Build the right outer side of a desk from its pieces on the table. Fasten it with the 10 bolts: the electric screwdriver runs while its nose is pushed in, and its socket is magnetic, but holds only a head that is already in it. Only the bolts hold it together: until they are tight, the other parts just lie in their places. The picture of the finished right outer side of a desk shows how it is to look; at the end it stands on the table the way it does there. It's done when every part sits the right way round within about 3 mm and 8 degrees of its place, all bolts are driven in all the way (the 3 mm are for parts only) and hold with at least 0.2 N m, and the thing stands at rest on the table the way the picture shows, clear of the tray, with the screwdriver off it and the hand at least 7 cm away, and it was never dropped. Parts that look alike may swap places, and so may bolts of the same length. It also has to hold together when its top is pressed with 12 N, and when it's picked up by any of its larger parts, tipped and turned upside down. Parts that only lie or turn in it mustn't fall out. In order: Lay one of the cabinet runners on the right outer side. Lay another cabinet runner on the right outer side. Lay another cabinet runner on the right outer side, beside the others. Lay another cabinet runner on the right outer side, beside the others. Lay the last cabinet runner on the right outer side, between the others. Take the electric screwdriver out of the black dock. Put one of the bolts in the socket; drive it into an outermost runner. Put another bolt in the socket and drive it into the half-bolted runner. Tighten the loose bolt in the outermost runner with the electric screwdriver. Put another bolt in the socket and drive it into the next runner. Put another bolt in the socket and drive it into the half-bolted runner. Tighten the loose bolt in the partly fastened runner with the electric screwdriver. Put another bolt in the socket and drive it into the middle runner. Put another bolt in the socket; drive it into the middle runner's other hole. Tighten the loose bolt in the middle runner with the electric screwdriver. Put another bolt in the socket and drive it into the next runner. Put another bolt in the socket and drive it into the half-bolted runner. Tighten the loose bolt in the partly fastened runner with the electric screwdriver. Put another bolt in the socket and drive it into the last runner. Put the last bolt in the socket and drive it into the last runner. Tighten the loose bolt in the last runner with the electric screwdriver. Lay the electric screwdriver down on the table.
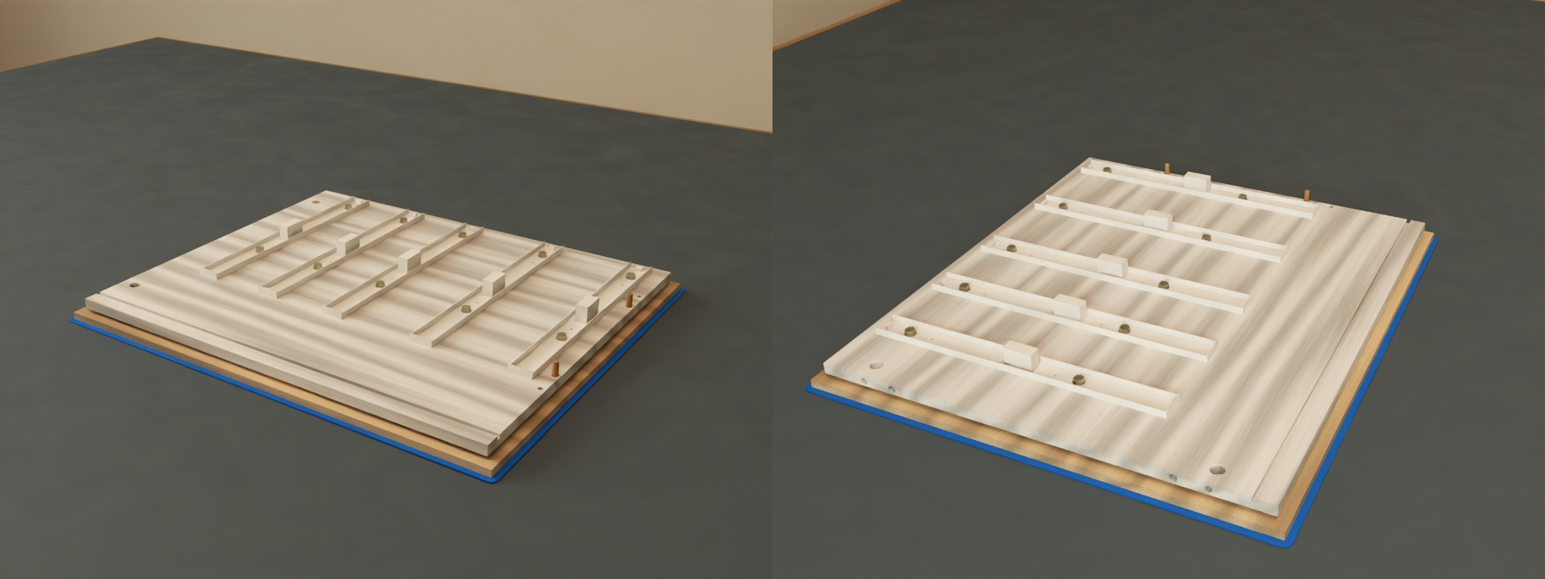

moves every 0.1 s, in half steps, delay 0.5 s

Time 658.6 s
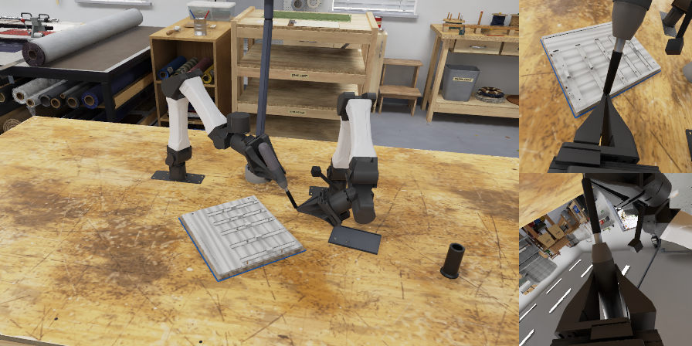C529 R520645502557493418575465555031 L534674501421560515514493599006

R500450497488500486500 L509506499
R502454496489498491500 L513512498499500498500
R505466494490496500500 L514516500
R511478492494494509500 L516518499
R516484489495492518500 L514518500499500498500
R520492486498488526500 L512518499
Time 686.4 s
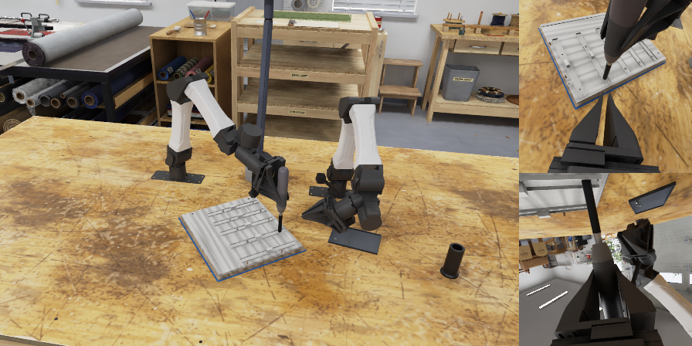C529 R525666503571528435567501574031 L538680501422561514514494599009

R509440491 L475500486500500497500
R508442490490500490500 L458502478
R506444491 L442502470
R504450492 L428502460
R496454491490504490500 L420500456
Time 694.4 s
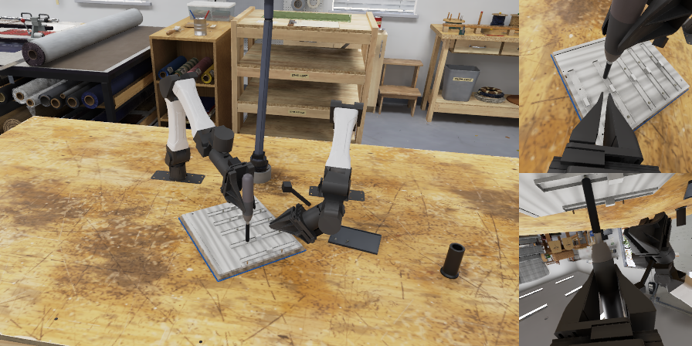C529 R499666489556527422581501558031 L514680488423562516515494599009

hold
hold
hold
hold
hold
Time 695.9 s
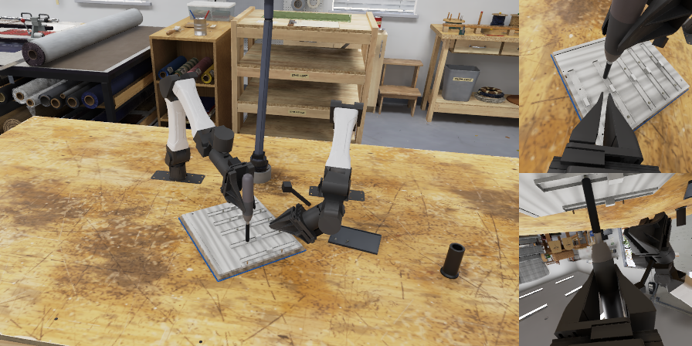C529 R499666489556527422581501558031 L514680488423562516515494599009

R500516503505500504500 L513506498491508497500
R494538512513500508500 L523508498481514494500
R485560520521500512500 L535508498473522492500
R482578530526500516500 L548510498463530489500
R478594538531500520500 L557510497456538487500
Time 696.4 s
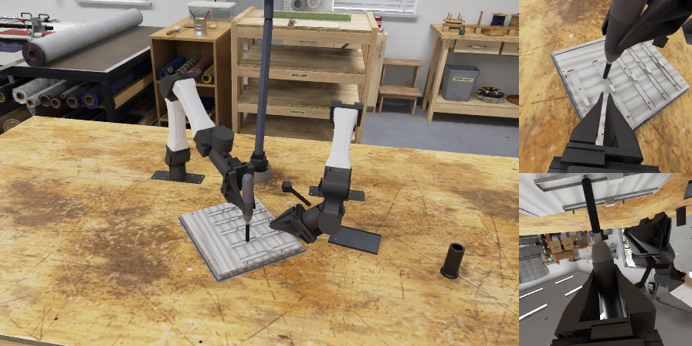C529 R499666489556527421581501558031 L514680488423562515515494599009

R473594538532500521500 L564512497453546484500
R475590537 L568514499451550483505
L567516502451554483500
R475588537534500520500 L567516505454554483500
L565516506457556481497
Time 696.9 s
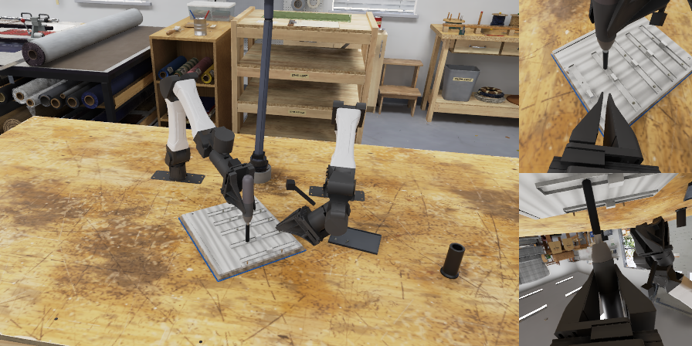C529 R499668489556529422581501558031 L520681487428568514528509596009

L565516509459558480500
L565514509462562480500
L563514510466562480500
L562514513469564480500
L562514515471564479500
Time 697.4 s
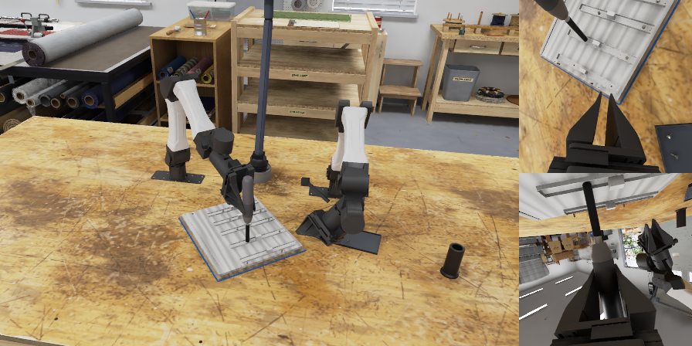C529 R499669489556529422581501558031 L535684487443582511564536568014

L561516518475566478504
L561516518477568477500
L560514519482568478500
L559514522484568477500
L555516523488566479500
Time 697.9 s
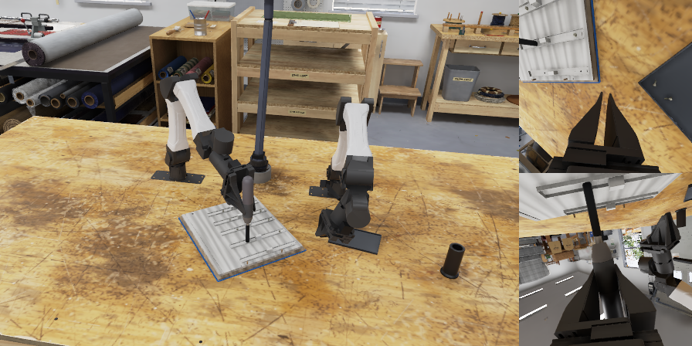C529 R499669489556529422581501558031 L550688490462592508592536517011

L548516520492560481500
L539516517494550485503
L531516513495540486500
L521514510499528491495
R476582536 L513510505499516496500
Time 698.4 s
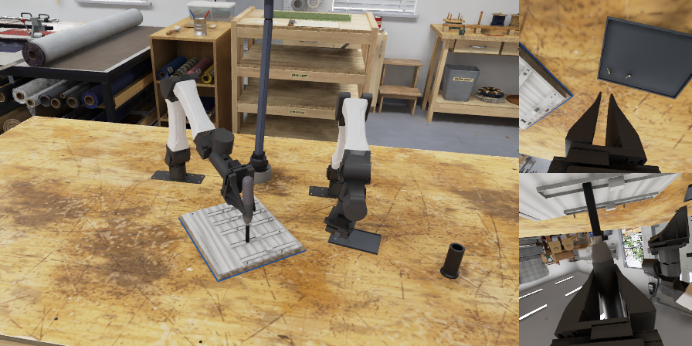C529 R499669489556529422581501558031 L564692494483598507590518461015

R484558523524502513500
R492528510513502508500
R498506501504500502500 L500500500499502498500
R503488493499500498500
R505484494498500497500
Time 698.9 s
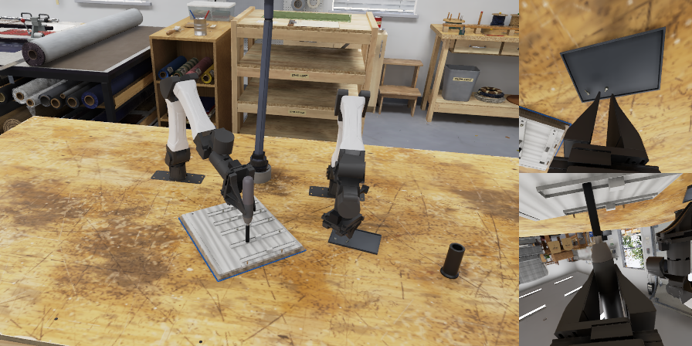C529 R499669489556529422581501559031 L573696498497600506571506429013

L502500499500500500500
hold
hold
hold
hold
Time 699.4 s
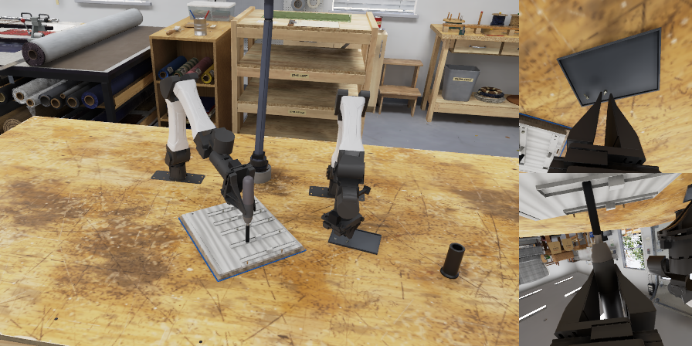C529 R500667489556528422581501558031 L573696498499600506568505427013

hold
hold
hold
hold
hold
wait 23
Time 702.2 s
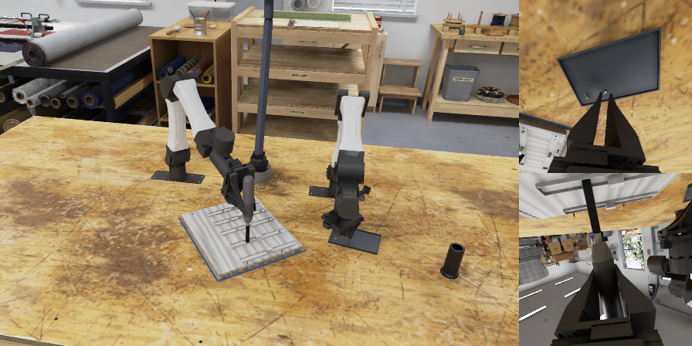C529 R500667489556529422581501558031 L573696498498600506568505427013

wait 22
L500504500500504500500
L499508498500508500500
L502516499500512500500
L500522500500514500500
L500522500500510500500
L500516500
L500508500500502500500
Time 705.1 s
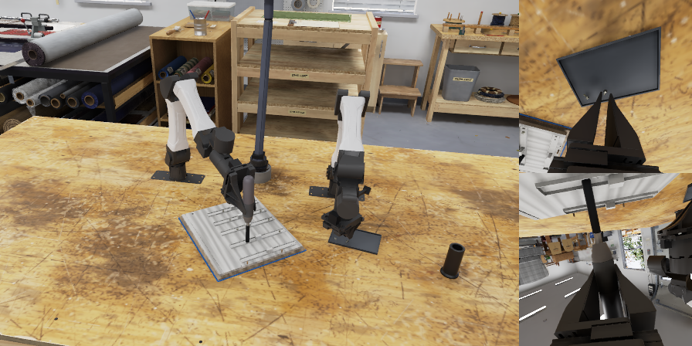C529 R500667489556529422581501558031 L573697498498600506567505426013

L500504500
hold
L502502499500502500495
hold
hold
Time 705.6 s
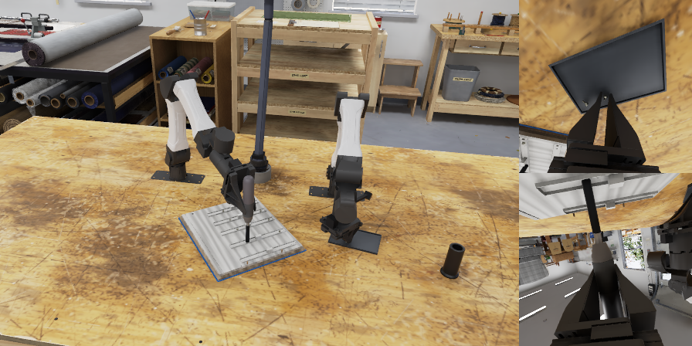C529 R500667489556529422581501558031 L573701498499600506562505422013

L498502501500500500497
hold
hold
L501502502500500500507
hold
L498502501
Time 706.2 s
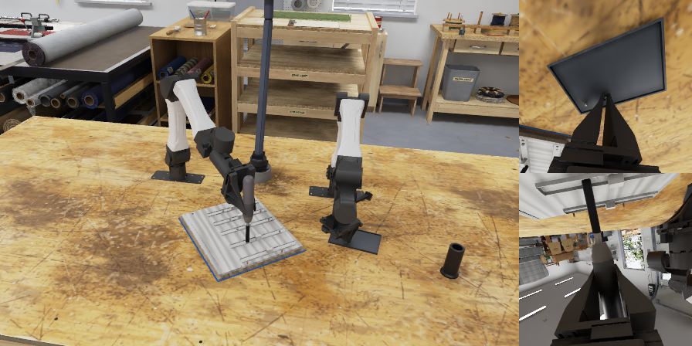C529 R500667489556529422581501558031 L573701498499600506562505421007

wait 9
L501498502
L501494502
L498488501502492499500
L500484500502482499500
L500484500502464499500
L500490500500448497500
